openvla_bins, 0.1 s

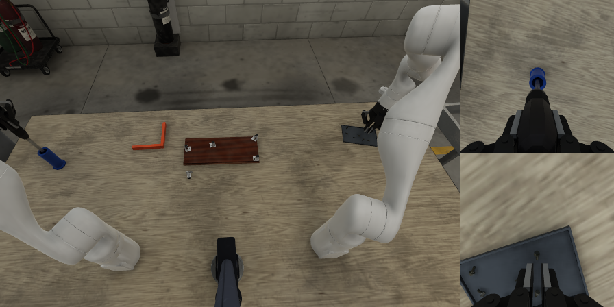R 604 -111 991, 0 55 84, 88 41 -26, 8. L -702 -96 714, -2 49 87, 96 -23 15, 28. Camera 813, 0 -55 -84

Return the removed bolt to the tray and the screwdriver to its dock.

128 128 128 128 128 128 27 128 133 136 128 128 128 1
